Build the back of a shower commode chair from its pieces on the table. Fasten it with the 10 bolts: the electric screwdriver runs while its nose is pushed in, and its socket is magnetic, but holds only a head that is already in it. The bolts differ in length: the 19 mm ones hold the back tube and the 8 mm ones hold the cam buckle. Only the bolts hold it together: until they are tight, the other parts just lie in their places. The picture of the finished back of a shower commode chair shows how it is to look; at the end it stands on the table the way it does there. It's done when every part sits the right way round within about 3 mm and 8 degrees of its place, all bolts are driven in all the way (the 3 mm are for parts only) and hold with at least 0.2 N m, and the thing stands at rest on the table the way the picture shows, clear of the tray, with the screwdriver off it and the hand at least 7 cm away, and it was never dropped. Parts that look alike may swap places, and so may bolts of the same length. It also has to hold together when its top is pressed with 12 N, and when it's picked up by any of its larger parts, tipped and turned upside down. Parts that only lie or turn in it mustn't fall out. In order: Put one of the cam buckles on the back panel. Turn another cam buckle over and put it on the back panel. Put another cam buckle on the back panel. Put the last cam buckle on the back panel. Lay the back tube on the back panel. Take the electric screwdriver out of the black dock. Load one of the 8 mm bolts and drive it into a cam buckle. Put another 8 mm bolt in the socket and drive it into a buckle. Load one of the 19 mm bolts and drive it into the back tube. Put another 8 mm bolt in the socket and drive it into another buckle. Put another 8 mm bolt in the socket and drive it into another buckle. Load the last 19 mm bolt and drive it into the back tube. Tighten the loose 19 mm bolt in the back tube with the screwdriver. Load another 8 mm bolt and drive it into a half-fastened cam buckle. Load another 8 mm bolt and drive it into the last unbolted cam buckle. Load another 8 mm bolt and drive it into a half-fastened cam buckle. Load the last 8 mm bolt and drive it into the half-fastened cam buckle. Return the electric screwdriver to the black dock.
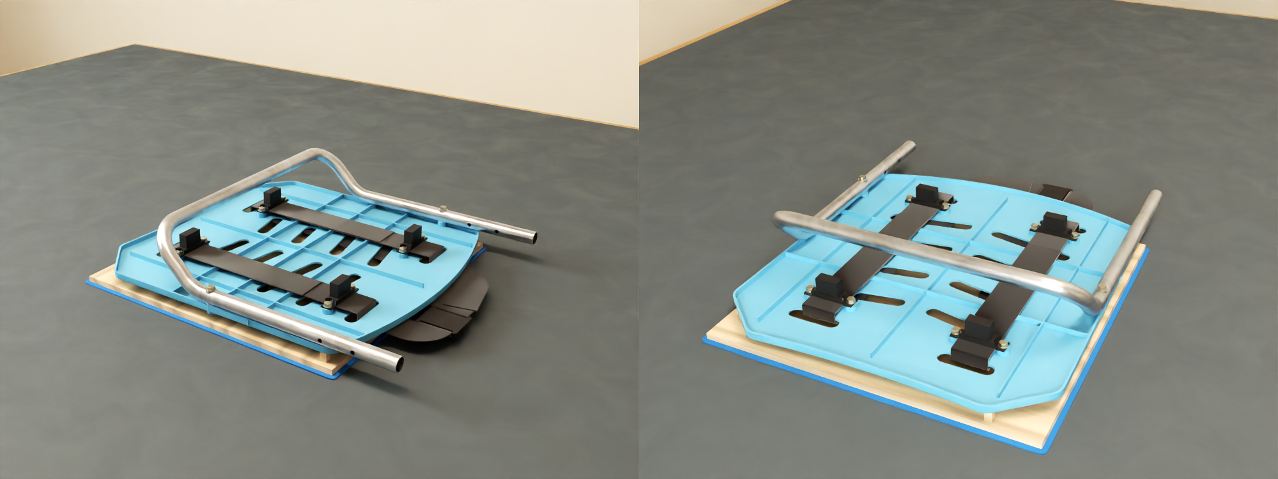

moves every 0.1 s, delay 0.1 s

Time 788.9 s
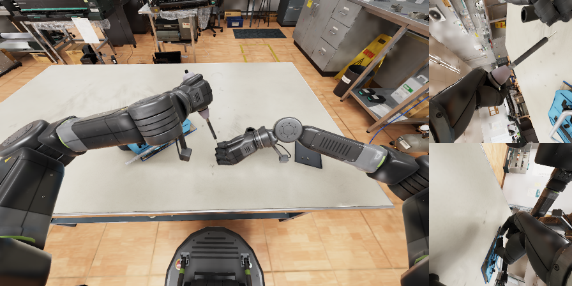C554 R504608320439559553436502423000t518536607i518558608m507544574r490540566l479539559e614574277 L482568344466546582409507458000t536437603i520465572m506466571r491470566l479471565e403567296

hold
Ll499488483
hold
Lm499489485
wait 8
Lm500489486
hold
Ll499488482
hold
L496497501499499500500
L488495507500495502500
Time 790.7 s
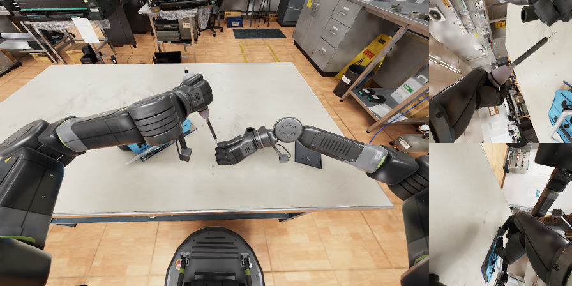C554 R504608320439559553436502423000t518536607i518558608m507544574r490540566l479539559e614574277 L482568344466546582409507458000t536437603i520465572m505466571r491470565l479471565e403567296

R500497500 L476491515500491504500
R503493501499501500500 L465487523501487505500
R507486504498504501500e505491498 L456485526501483507500
R512478507497506501500 L450485523501480508500
R517471511496508501500 L448488513501478510500e492486497
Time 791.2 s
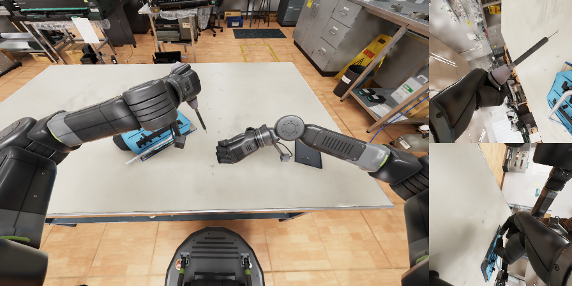C554 R506605322440560553434500425000t518536607i518558608m507544574r490540566l479539559e616572276 L467563353447542574419501442000t536437603i520465572m505466571r491470565l479471565e399562295

R521464513494510501500 L446491501501475511500m501489485
R523460515494512501500 L445496491502473512500
R524459516494512501500 L446500483502473512500
R522462515494511501500e510480493 L452503481502476511500e492496495
R517471511496508501500 L467503482501482508500m500489485
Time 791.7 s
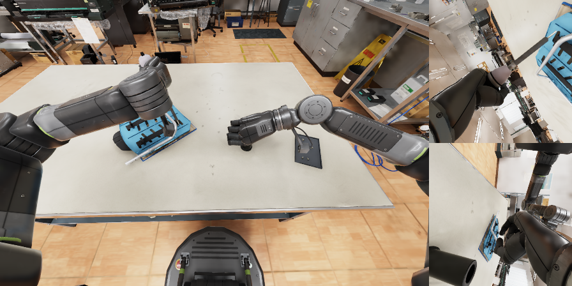C554 R515591328447563557423494436000t518536607i518558608m507544574r490540566l479539559e620565273 L443561352419529551445491417000t536437603i520465571m506466571r491470565l479471565e396559293

R511481506497506501500 L485503485501490504500e496473499
R508487504498504501500 L491503486500493503500e496444498
R508487504498504500500 L489502486500493502500e498432495
R507487503498504500500 L486502485500492502500e502442494
R507486503498504500500 L487502486500492501500e506453495
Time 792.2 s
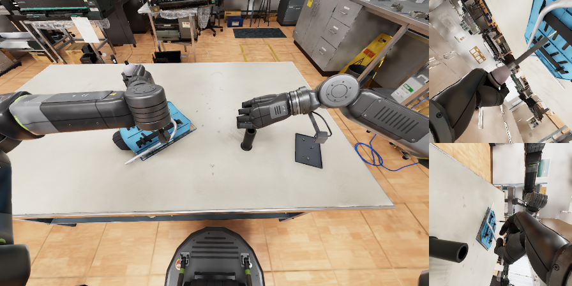C554 R522581332452566558417489445000t518536607i518558608m507544574r490540566l479539559e622559271 L433562344408519534464488408000t536437603i520465571m506466571r491470566l479471565e393542291

R510484505498505501500e503493497 L487504482500492502500m499489485r498487489e514449495
R516478509496507501500 L485507474500490503500e524439494
R521470511496510501500e504483492 L482507466501487505500e533435493
R525471510493513501500 L482514467501488504500e535454499
R529473513492515502500 L486522475500490503500e531478505
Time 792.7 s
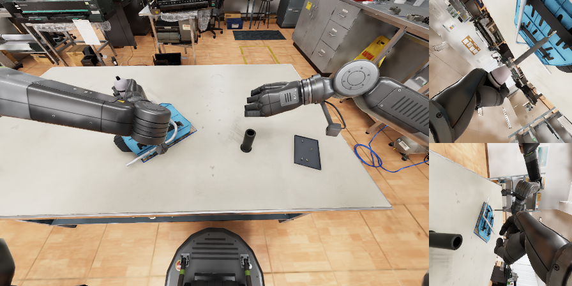C554 R529572337459569560411485456000t518536607i518558608m507544574r490540566l479539559e625556269 L425567333402511518481488403000t536437603i520465571m505466571r491470565l479471565e405514290

R529470515492516502500 L492519487500494501500e521492507
R525480511493514501500 L497520493
R517488506495510500500 L499512498
Lm500489486
L500499499
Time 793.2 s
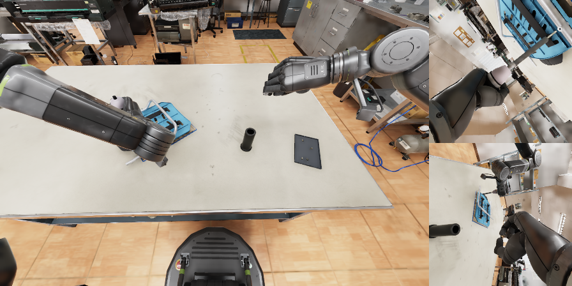C554 R540563341469575559405479477000t518536607i518558608m507544574r490540566l479539559e627551265 L422575327401509511488487402000t536437603i520465571m505466571r491470565l479471565e410513292

hold
hold
hold
hold
hold
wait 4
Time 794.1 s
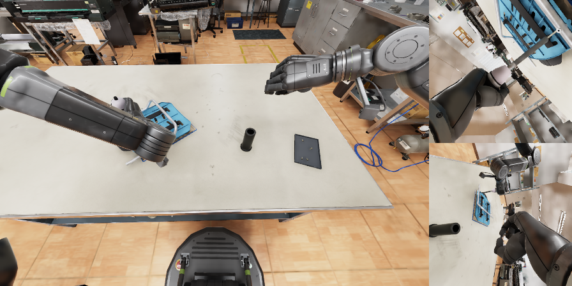C554 R541563341470575559405479478000t518536607i518558608m507544574r490540566l479539559e627550265 L422575328401509511488487402000t536437603i520465571m505466571r491470565l479471565e410513292

Lm501489485
Ll498489482
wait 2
Lr499486489l499488482
L499500499m500489486
L498502499
L497502498l499488482
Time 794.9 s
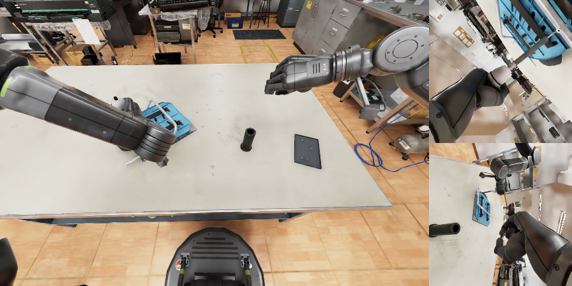C554 R541563341470575559405479478000t518536607i518558608m507544574r490540566l479539559e627550265 L422576328401509511488487402000t536437603i520465571m506466571r491470565l478471564e410513292

L498502498
L499500499
L500500501m499489486
L499499500l500488482e502497499
L498499498
